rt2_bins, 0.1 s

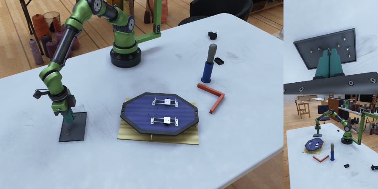R 310 -406 38, 4 8 -100, -89 45 0, 6. Camera 1015 -469 768, -64 36 -68, 49 87 -1

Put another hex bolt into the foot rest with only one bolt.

0 130 134 130 128 128 107 244
